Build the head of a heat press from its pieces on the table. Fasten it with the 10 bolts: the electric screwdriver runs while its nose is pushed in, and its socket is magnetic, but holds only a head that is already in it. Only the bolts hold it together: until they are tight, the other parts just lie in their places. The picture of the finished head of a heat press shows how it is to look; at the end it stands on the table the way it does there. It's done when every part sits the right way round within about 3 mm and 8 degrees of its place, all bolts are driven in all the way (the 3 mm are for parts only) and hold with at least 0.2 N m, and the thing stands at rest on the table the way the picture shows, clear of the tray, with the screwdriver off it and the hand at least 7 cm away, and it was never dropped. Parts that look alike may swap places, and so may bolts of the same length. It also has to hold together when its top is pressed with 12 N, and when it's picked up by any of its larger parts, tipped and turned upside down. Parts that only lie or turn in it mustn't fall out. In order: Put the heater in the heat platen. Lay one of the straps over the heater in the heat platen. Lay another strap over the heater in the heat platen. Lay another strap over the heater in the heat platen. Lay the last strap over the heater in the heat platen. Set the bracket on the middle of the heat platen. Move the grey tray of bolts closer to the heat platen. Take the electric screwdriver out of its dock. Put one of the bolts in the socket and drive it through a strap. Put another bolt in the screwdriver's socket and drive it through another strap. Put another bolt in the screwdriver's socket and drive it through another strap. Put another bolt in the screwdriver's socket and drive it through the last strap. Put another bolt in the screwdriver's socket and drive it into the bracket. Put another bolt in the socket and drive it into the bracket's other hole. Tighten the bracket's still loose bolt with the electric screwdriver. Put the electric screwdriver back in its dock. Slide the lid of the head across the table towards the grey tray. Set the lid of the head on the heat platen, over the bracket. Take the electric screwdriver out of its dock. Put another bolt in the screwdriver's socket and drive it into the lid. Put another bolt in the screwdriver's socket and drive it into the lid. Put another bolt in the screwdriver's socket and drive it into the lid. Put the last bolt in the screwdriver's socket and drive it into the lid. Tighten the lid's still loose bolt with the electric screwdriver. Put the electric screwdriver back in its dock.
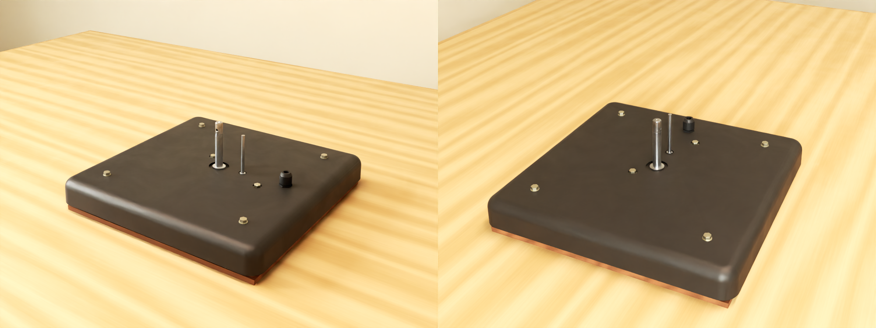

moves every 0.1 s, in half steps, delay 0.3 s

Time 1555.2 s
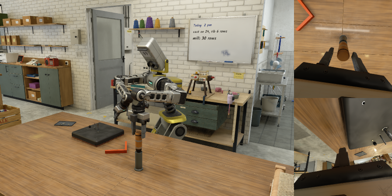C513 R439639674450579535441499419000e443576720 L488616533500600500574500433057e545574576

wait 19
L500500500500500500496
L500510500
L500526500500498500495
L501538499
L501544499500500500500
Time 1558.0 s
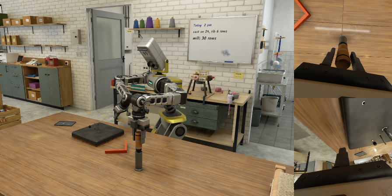C513 R439639674450579535441499419000e443576720 L489625532500600500574500433048e546575576

L500512500
L500504500500500500495
hold
L500502500500500500460
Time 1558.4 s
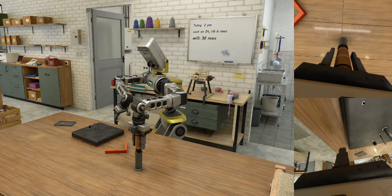C513 R439639674450579535441499419000e443576720 L489632533500600500574500433051e546576576

L500502500500500500460
L501502499500500500490
L501502499500500500490
L501502499500500500490
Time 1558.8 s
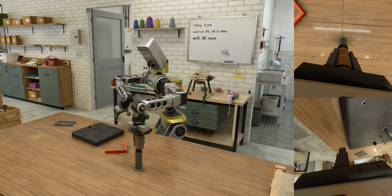C513 R439639674450579535441499419000e443576720 L489632533500600500574500433035e546576576

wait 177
L500498500
L500482500
L501462501
L500444503
L499432501
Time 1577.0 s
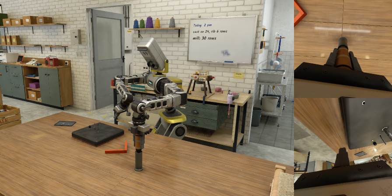C513 R439639674450579535441499419000e443576720 L489632533500600500574500433035e546576576

L497416503
L497404506
L494406514
L489422528
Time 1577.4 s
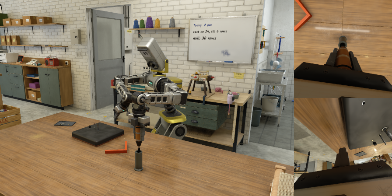C513 R439639674450579535441499419000e443576720 L489619533500600500574500433035e546575576

L480456559
L473486586
R500500500 L470500597
L469500599
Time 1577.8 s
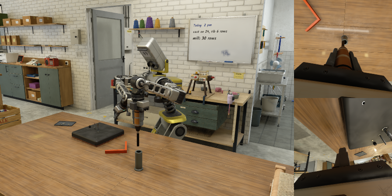C513 R439639674450579535441499419000e443576720 L487601538500600500574500433035e542572576

L469500599
L469498599
L469500602
L469502602
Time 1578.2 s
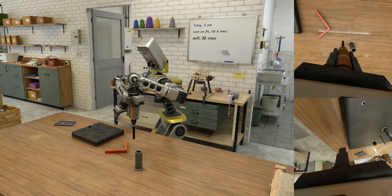C513 R439639674450579535441499419000e443576720 L480600559500600499574499433035e545573576

L469502599e470490498
L469502596
L467502597
L466502599e443490503
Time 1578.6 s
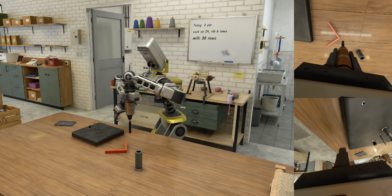C513 R439639674450579535441499419000e443576720 L474600581500600499574499433035e541573576

L466498599
L469496599
L473498595
L474498585e438484517
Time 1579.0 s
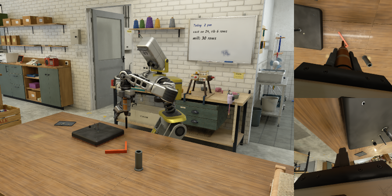C513 R439639674450579535441499419000e443576720 L466601602500600500574500433035e531570576

L479500566
L486498542
L493498521
hold
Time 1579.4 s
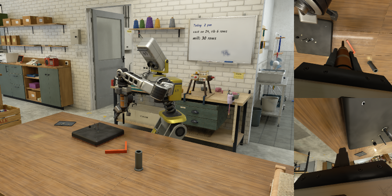C513 R439640674450579535441499419000e443576720 L460601622500600500574499433035e516567579

hold
hold
hold
hold
hold
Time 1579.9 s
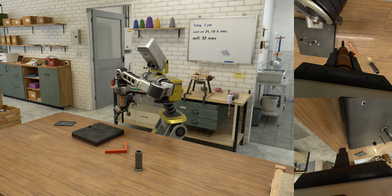C513 R439639674450579535441499419000e443577720 L459601626500600500574500433035e511567580

hold
B500500499
R499500504500502500500 L497498503500502500500 B500500493
R496500513500504500500 L490498510500504500500 B500500482
R492500523499506499500 L482498518500506500500 B500500471
R492500528499508499500 L478498526500508500500 B500500460
R494500530500510500500 L477498528500510500500 B500500451
R495500530500510500500 L480498527499510502500 B500500443
